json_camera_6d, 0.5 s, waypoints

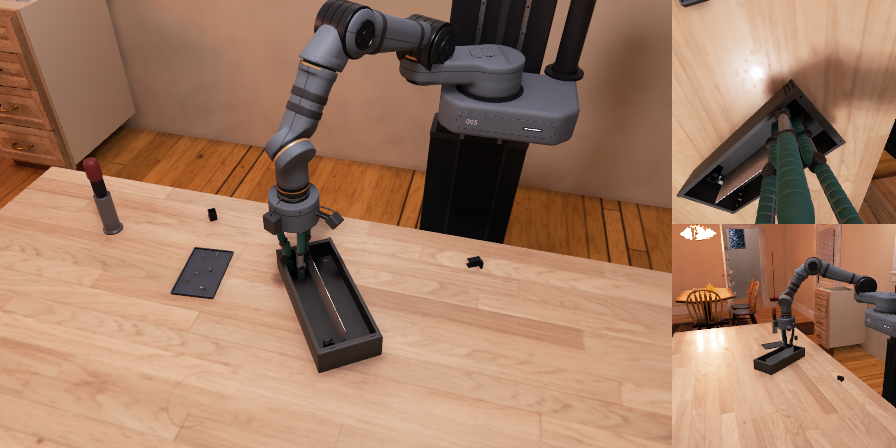R -82 93 1202, 0 77 64, -33 -61 72, 25. Base. Camera 886, -1 -77 -64
{"arm": {"position": [-0.082, 0.093, 1.202], "rotation": [-0.944, 0.216, -0.251, -0.331, -0.607, 0.723], "gripper": 0.025}, "base": [0.000, 0.000, 0.000]}

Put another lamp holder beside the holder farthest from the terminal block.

{"arm": {"position": [-0.077, 0.057, 1.171], "rotation": [-0.952, 0.203, -0.230, -0.307, -0.608, 0.732], "gripper": 0.040}, "base": [0.000, 0.000, 0.000]}
